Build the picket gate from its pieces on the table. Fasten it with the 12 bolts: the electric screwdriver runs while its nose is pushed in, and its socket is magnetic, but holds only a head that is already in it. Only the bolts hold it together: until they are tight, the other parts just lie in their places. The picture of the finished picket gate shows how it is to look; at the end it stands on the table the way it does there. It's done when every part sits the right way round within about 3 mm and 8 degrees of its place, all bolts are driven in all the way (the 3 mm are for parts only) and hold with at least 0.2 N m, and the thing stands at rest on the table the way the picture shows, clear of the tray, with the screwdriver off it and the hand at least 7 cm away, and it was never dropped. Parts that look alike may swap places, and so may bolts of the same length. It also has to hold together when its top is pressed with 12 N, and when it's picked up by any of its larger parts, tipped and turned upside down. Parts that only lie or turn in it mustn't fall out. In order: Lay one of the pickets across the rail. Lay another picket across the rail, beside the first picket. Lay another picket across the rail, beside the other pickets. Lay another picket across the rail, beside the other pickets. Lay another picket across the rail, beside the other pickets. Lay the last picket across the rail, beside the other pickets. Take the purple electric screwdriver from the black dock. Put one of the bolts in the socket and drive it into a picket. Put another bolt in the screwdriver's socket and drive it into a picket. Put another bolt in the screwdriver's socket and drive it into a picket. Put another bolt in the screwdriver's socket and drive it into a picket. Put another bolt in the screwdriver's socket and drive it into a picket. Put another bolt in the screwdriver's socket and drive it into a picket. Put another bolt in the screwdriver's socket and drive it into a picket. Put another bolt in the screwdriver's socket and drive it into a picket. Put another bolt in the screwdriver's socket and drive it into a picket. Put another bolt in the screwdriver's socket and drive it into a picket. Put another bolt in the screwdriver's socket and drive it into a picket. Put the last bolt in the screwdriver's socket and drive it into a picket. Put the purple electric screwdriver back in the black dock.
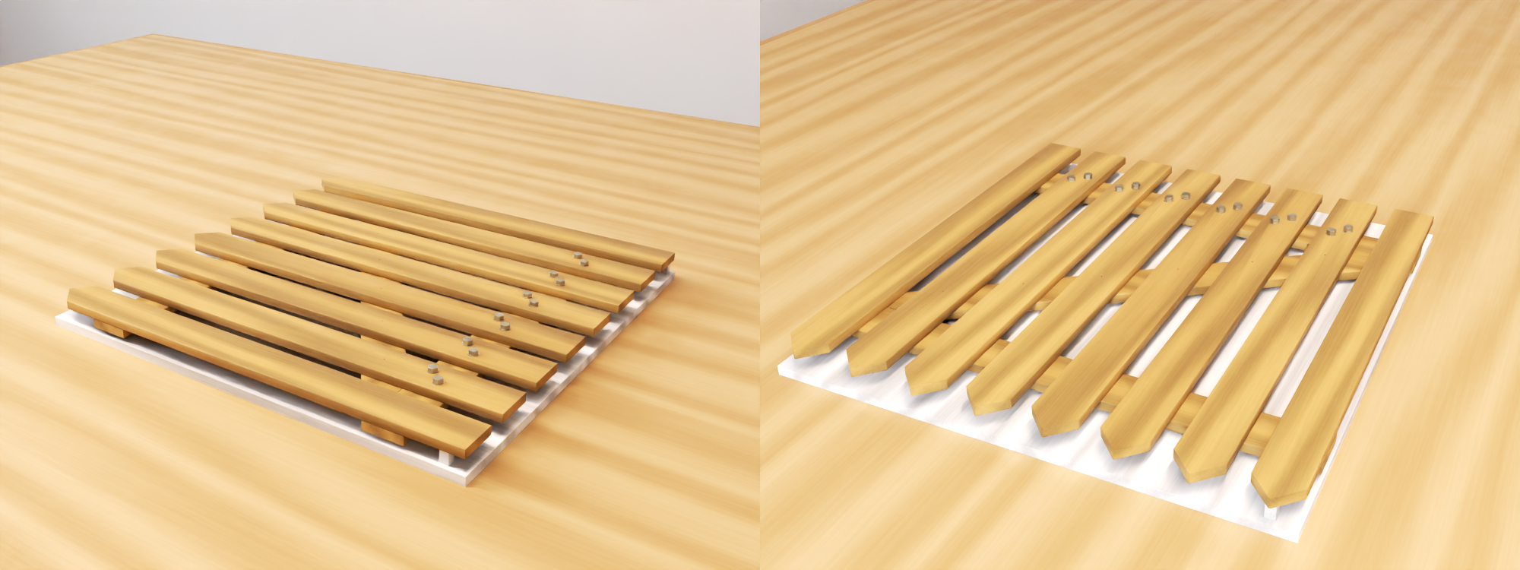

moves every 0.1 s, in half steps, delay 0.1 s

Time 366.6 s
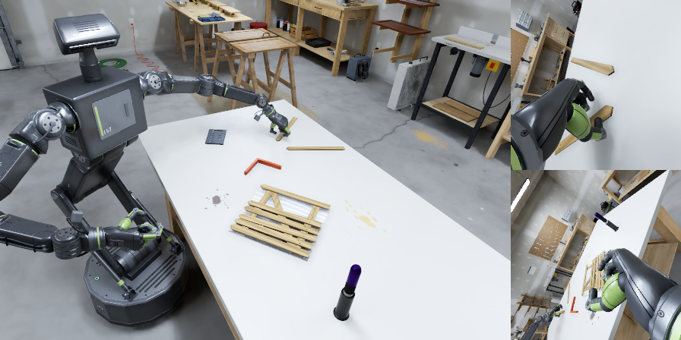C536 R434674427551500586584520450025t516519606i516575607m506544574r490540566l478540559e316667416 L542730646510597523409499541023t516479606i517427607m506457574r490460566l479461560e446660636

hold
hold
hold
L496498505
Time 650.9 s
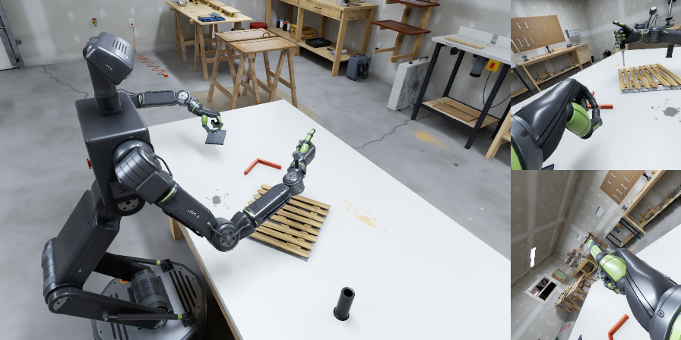C536 R544663528462490592592488537000t569593579i522540572m505533563r489531560l472541572e483695430 L465695582532579447407537499000t518460606i519447608m506456569r490459561l479460556e353672598

R457470521500492500500 L525504485468480492500
R457470521501490498500 L524502486469478493500
R458470520500492497500 L523502485471478494500
R458472520498492499500 L521502484472476493500
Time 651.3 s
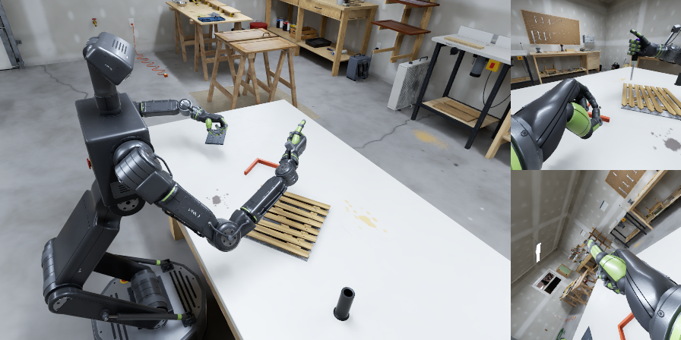C536 R536658532457489590590487542000t569593579i522540572m505533563r489531560l472541572e483694430 L471695580543565437410539479000t518460606i519447608m506456569r490459561l479460556e354677595

R461470520500492500500 L520504482474476494500
R461470520500492500500 L520504482474474494500
R459472518498492499500e511486499 L518504481474474494500
R462474518498492499500 L517502483477476497500
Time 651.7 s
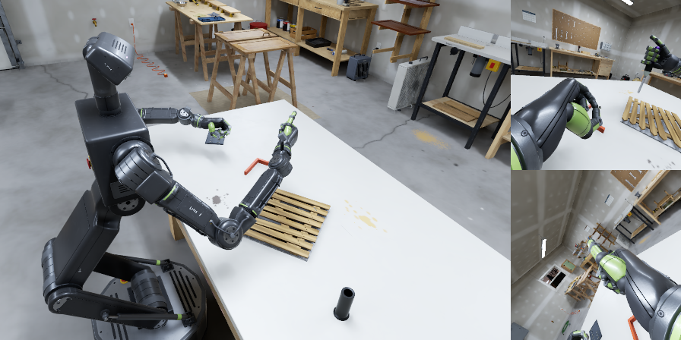C536 R527653537452489587587487547000t569593579i522540572m505533563r489531560l472541572e485693430 L476696576557549434418536456000t518460606i519447608m506456569r490459561l479460556e353682592

R466474516500492500500 L517500483480478496500
R465474518500492500500 L514500483479476494500e527444540
R461474520498492499500 L514502483479472494500
R458470520498492499500 L514506483478470495500
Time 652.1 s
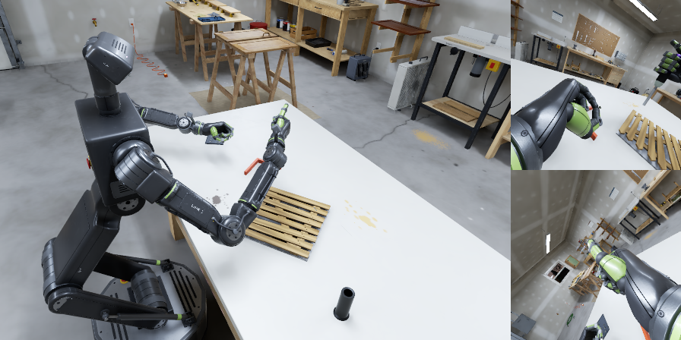C536 R519648541447489584585488552000t569593579i522540572m505533563r489531560l472541572e487691431 L481696573570536438429530437000t518460606i519447608m506456569r490459561l479460556e356674598

R458468520500492500500 L515506479478470495500
R458470520501492498500e512484510 L516506474477470494500
R458470520500492497500 L519504474478468492500
R459472518498492499500 L518504471481470492500
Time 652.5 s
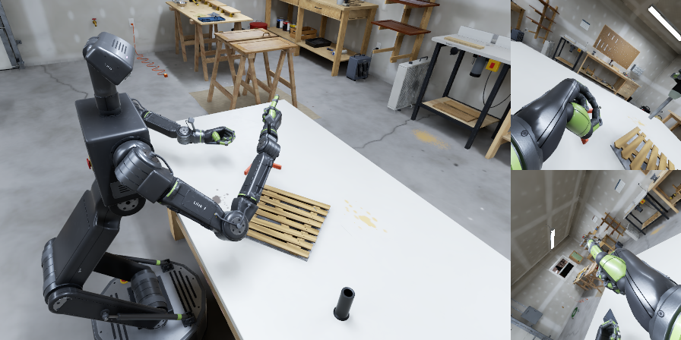C536 R510642546442489581581487557000t569593579i522540572m505533563r489531560l472541572e489688433 L484697570584523451446520418000t518460607i519447608m506456569r490459561l479460556e362677597

R459470518500492500500 L518504468482470490500
R459470518500492500500 L521506465480470486500
R458470520498492499500 L523506462483470483500
R458472520498492499500 L527508458484472479500
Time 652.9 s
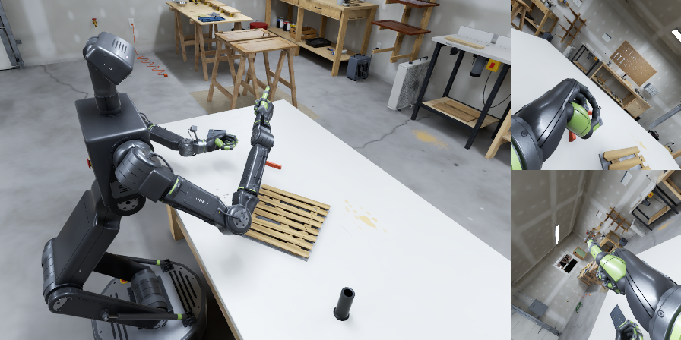C536 R501636550437489577578487562000t569593579i522540572m505533563r489531560l472541572e491685437 L489698564594510468467511406000t518460607i519447608m506456569r490459561l479460556e370691588

R458470520498492499500 L531508453483476476500
R458470520498492499500m500503495 L532508449486482473500
R461470520500494500500 L529508446489488473500
R466476516500494500500r499502496 L524508452492494475500
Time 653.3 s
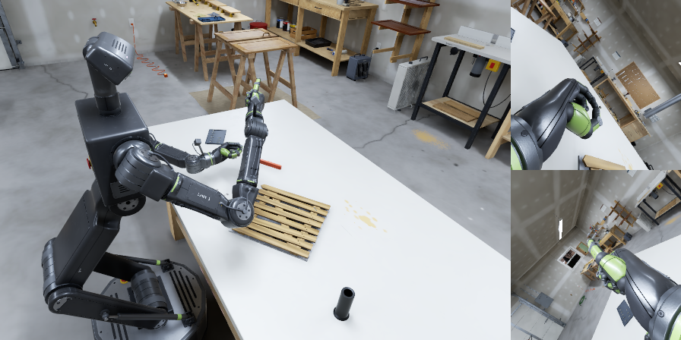C536 R491630556432490573573488567000t569593579i522540572m505533562r489531560l472541572e493682443 L497700554598488486487503401000t518460607i519447608m506456569r490459561l479460556e383707568

R476484511 L518506466494496479500
R486490504500498497500m500503495 L511502480
R493494502 L503498490498500496500
hold
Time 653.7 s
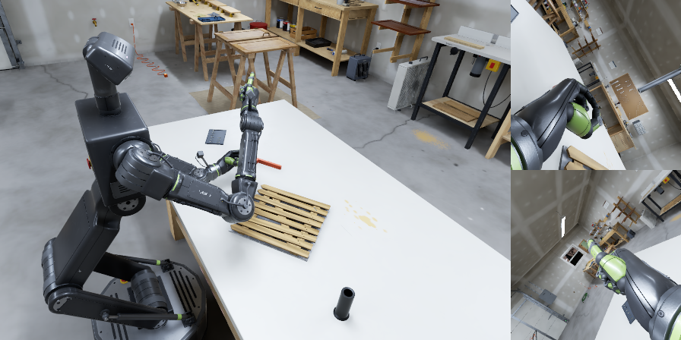C536 R487627558430489571572487569000t569593579i522540572m505533562r489531560l472541572e493681446 L501701548596476490489500401000t518460607i519447608m506456569r490459561l479460556e387710561

L497498500
hold
hold
hold
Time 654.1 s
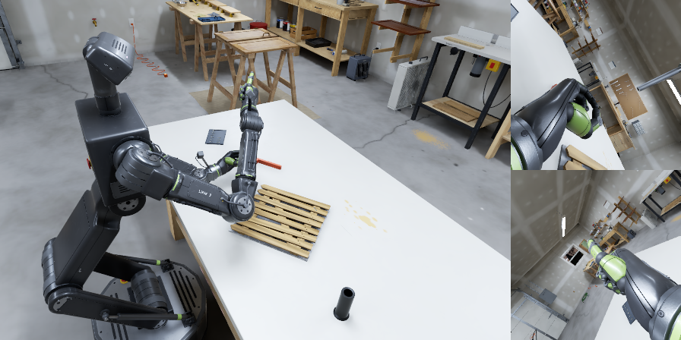C536 R487628558430490571572487569000t569593579i522540572m505533562r489531560l472541572e493681446 L501701548596476490489500401000t518460607i519447608m506456569r490459561l479460556e387710561

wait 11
L498498499
hold
hold
hold
hold
hold
hold
hold
hold
hold
hold
R497498497500498500500
R497508497498492499500
R495520496498486499500
R495536493498476499500m500503495
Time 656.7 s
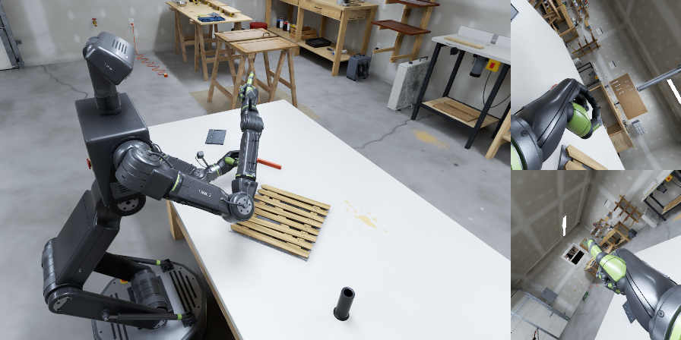C536 R487629558428490568569487571000t569593579i522540572m505533562r489531560l472541572e493682446 L501701548596476490489500401000t518460607i519447608m506456569r490459561l479460556e387710561

R494548492500468500500
R493554489500464500500
R492550488500466500500
R493536489501474498500l500500498
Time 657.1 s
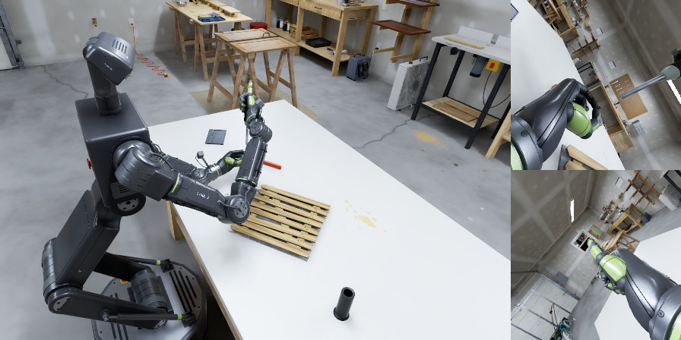C536 R486638556416489553554488584000t569593579i522540572m505533562r489531560l472541571e489686449 L501701548596476490489500401000t518460607i519447608m506456569r490459561l479460556e387710561

R494524492500484497500m500503495
R495510496r500502496
R498504499
hold
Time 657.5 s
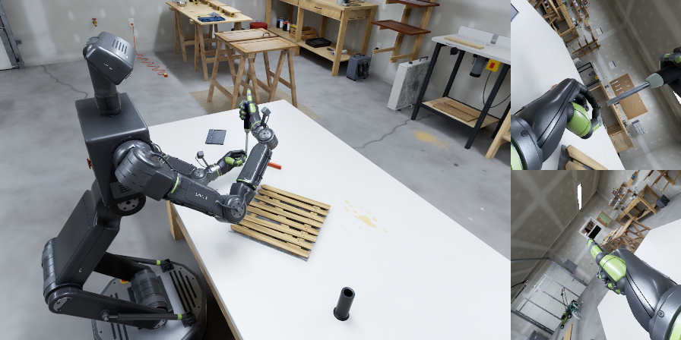C536 R485645554409489541542488590000t569593579i522540572m505533562r489531560l472541571e487688451 L501701548596476490489500401000t518460607i519447608m506456569r490459561l479460556e387710561

R496500499
R496500499
R498500499
hold
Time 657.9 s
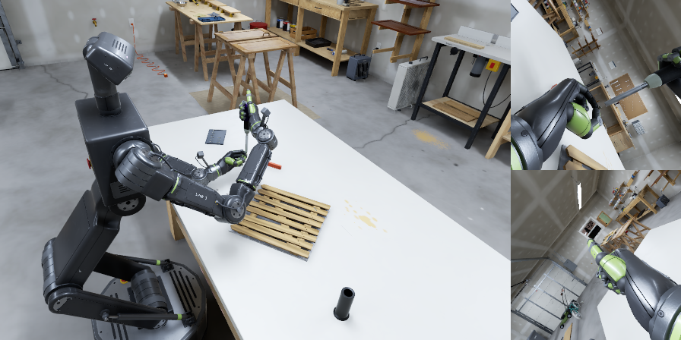C536 R485646554409490541542488590000t569593579i522540572m505533562r489531560l472541571e486688451 L501701548596476490489500401000t518460607i519447608m506456569r490459561l479460556e387710561

hold
hold
hold
hold
R497498497
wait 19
R498500499
R500506500
R500508500
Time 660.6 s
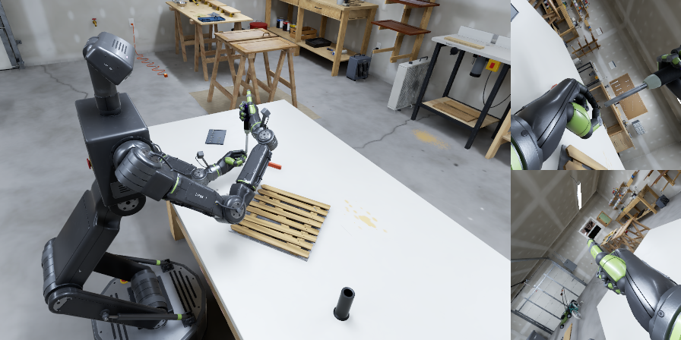C536 R485646554409490541542488590000t569593579i522540572m505533562r489531560l472541571e486689451 L501701548596476490489500401000t518460607i519447608m506456569r490459561l479460556e387710561

hold
hold
R496496499501500498500
hold
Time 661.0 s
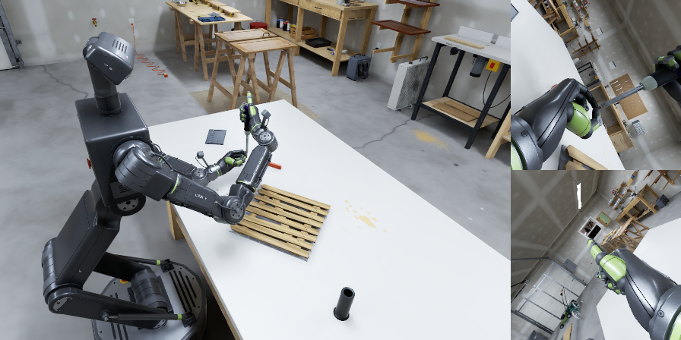C536 R485648554409489541542488590000t569593579i522540572m505533562r489531560l472541571e486689451 L501701548596476490489500401000t518460607i519447608m506456569r490459561l479460556e387710561

hold
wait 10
R498498496
R499502494
R499504494
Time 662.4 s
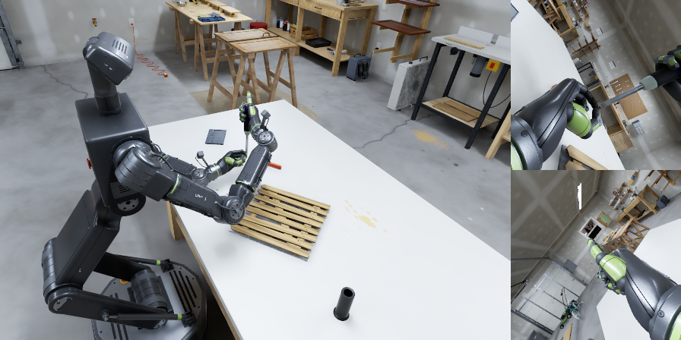C536 R485648554409489541542487590000t569593579i522540572m505533562r489531560l472541571e485689451 L501701548596476490489500401000t518460607i519447608m506456569r490459561l479460556e387710561

R498504499
R497502500
R497502500
Rm500503495l500500498
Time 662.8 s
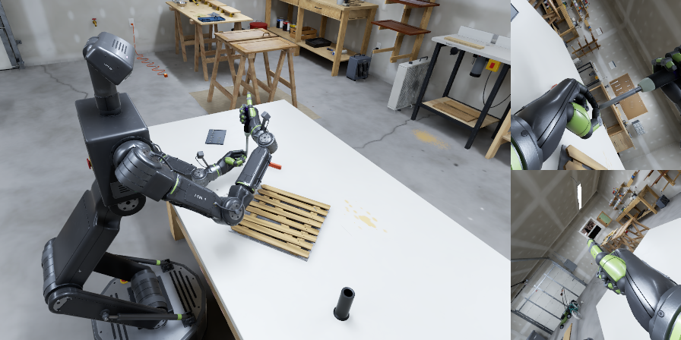C536 R485649554409489541542487590000t569593579i522540572m505533562r489531560l472541571e485690451 L501701548596476490489500401000t518460607i519447608m506456569r490459561l479460556e387710561

hold
hold
R497494497
R497490497
R497486497i500501495
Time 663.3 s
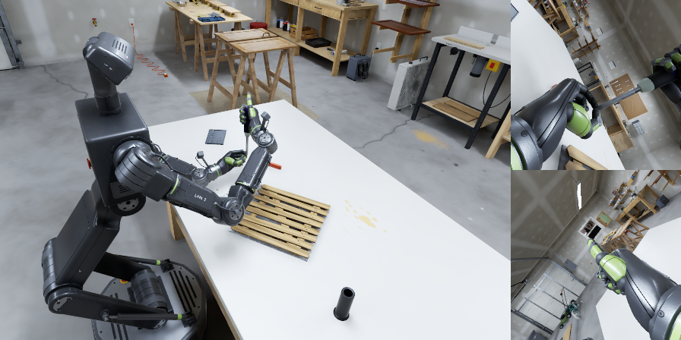C536 R485649554409490541542487590000t569593579i522540572m505533561r489531560l472540571e485690451 L501701548596476490489500401000t518460607i519447608m506456569r490459561l479460556e387710561

R498484499
R498484499
R498486499
Lt500498499
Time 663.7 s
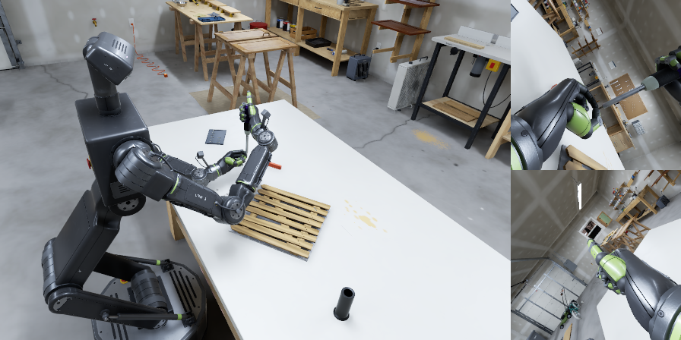C536 R485647554409489541542487590000t569593579i522540572m505533561r489531560l472540571e486689451 L501701548596476490489500401000t518460607i519447608m506456569r490459561l479460556e387710561

hold
hold
hold
hold
hold
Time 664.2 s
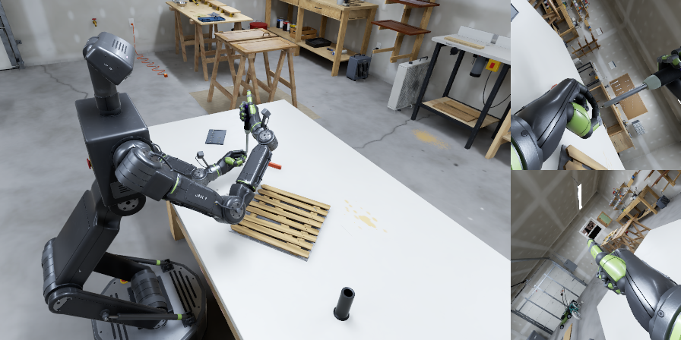C536 R485646553409489541542487590000t569593579i522540572m505533561r489531560l472540571e486689451 L501701548596476490489500401000t518459606i519448607m506456569r490459561l479460556e387710561

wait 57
R498492499 Lt500500499i500501500m500500501r500500501
R500486497 Lt500501500i500499500m500500502r500500502l500500502
R506484492500502500500 L497498503502502501500t500504500i499495500m500499503r500501503
R518488484500508500500 L495500512506504502500t500504500i499495500m500499503r500501503
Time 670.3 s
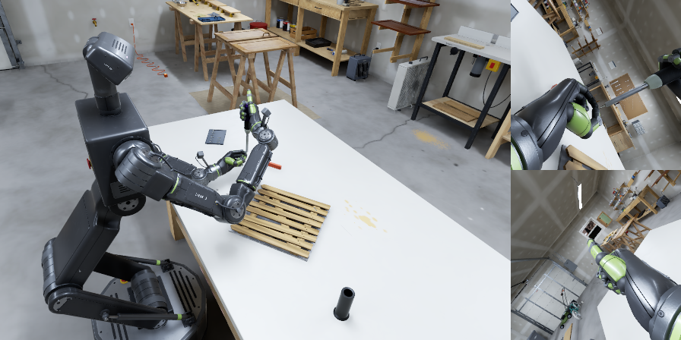C536 R485645553409489541542487590000t569593579i522540572m505533561r489531560l472540571e486688451 L501701548596476490489500401000t518460606i519447608m506457570r490459562l479460556e387710561

R530498476500512497500 L492504529512508505500m500500502r500500502l500500502
R538508469500514497500 L488508547518512507500m500500502r500500502
R544516466500516500500e502508460 L482510563522516511500
R545518464500516500500 L480512572526520516500
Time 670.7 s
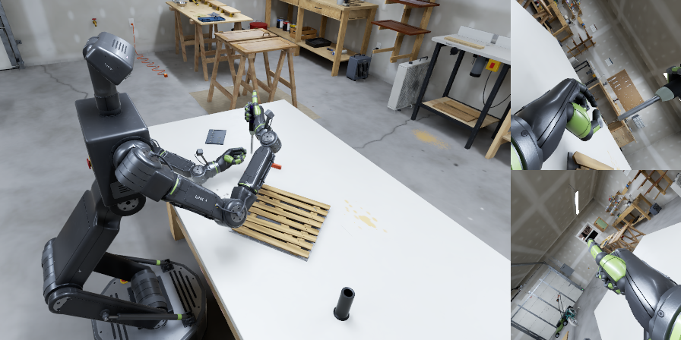C536 R493645548414489549550487585000t569593579i522540572m505533561r489531560l472540571e487689444 L499702556596481481482509402000t517463606i518443608m506456573r490460566l479460559e381704572

R546516463501516498500 L479512576526522519500m500500501
R545516464501516498500m500503495 L479510576523522519500
R545518464498516499500 L479512576523522519500e468432567
R545518464498516499500 L480512574525522520500
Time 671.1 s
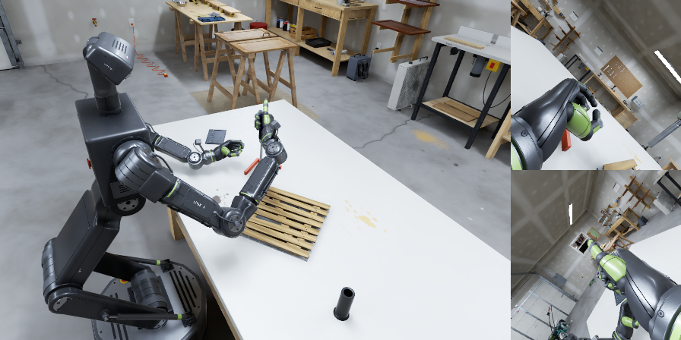C536 R503650542420489559560487579000t569593579i522540572m505533561r489531560l472540571e486691437 L494706571593499463464523409000t517464606i518442608m506456574r490460566l479460559e372691588

R546516466500516500500 L478512575525522520500
R548518464500516500500 L473512577525522520500
R545518464500516497500 L471514580525518520500
R545518464498518499500 L470518581526516522500
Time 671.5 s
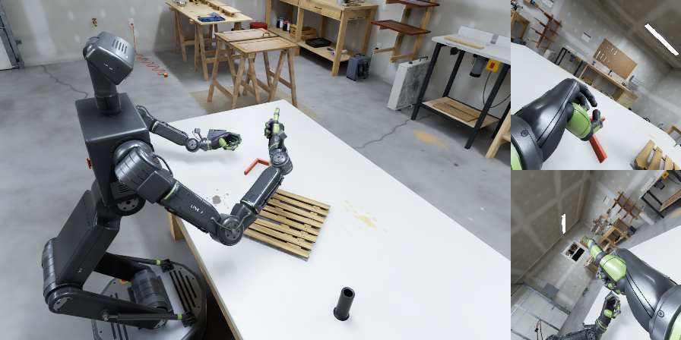C536 R513654536427489568568487572000t569593579i522540572m505533561r489531560l472540571e485693432 L490710585586518452448531420000t517464606i518442608m506456574r490460566l479460559e368681596

R545516464500518500500 L467520584528512523500
R545518464501516498500 L464518585525508526500
R548518464501516498500 L462518578521500528500
R546518463498516499500 L463518570520492529500
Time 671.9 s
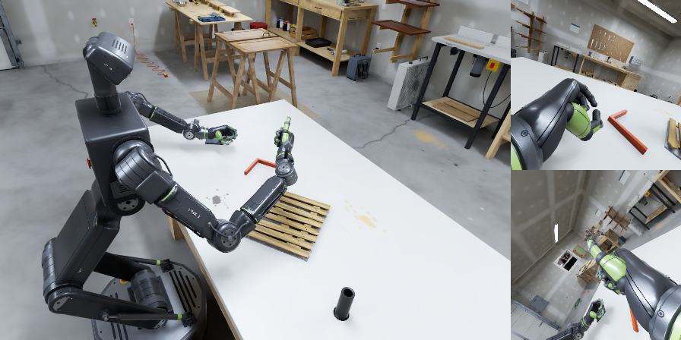C536 R523658529436489576577487562000t569593579i522540572m505533561r489531560l472540571e483694428 L483715604576542450436535432000t517464606i518442608m506456574r490460566l479460559e366668602

R545516464498516499500 L466518560516488531500
R545518464500516500500e498500483 L470514553512484530500
R544518466500516500500 L477514541507484529500
R541516469498516499500 L483512527507486526500
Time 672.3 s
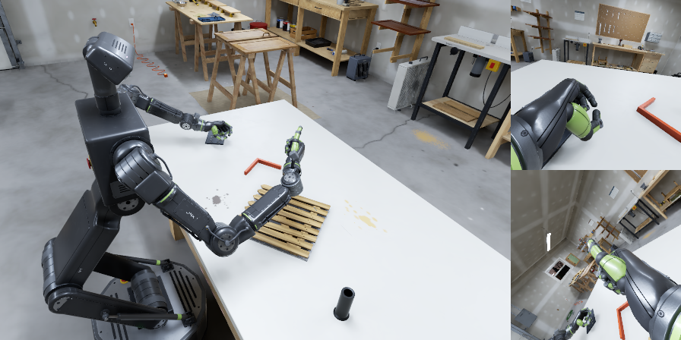C536 R535663521447489584585487552000t569593579i522540572m505533561r489531560l472540571e482695424 L474721619567565463435527429000t517464606i518442608m506456574r490460566l479460559e361663603

R537514471500514500500 L485508524505486525500
R540516470500514500500 L478512526504484527500
R542516467500516500500 L480508530506480528500e497536482
R544518466498516499500 L482508529506478531500
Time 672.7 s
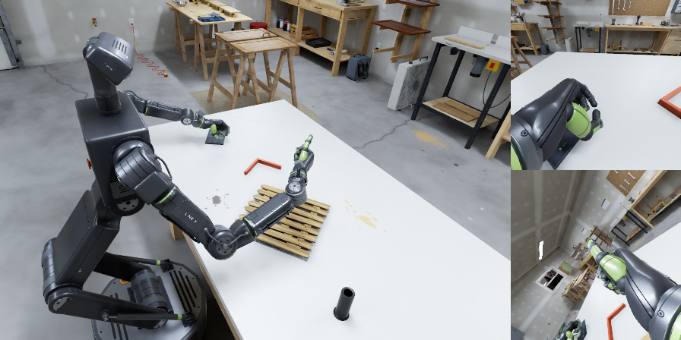C536 R544667516455489589589487543000t569593579i522540572m505533561r489531560l472540571e481696423 L471724625557577471438518424000t517464606i518442608m506456574r490460566l479460559e357669600

R545518464498516499500 L483508527506476531500
R546518466500516500500 L486508527504476529500
R542518467500518500500 L485508524504478529500
R536518472498514499500 L487508523506478531500
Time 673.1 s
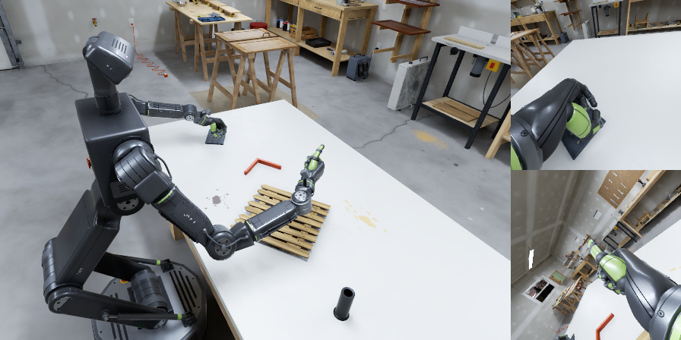C536 R555672508468489594594487531000t569593579i522540572m505533561r489531560l472540571e481696423 L466727633541590483450506413000t517464606i518442608m506456574r490460566l479460559e361674599

R529518477498510499500 L485508521506478531500
R517512486500506500500 L485510521506476531500
R506508492500504500500 L484510523506476531500
R500504497 L486508520507478529500
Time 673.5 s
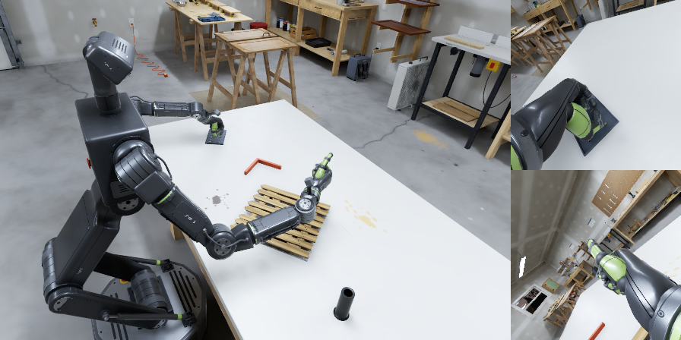C536 R561676505474489596596487524000t569593579i522540572m505533561r489531560l472540571e481696424 L462730638521597492465500406000t517464606i518442608m506456574r490460566l479460559e369676599

L488508518507480526500
R498498499498500499500 L491508511506486518500
R498500499 L495506506504492511500
L497504503503496505500
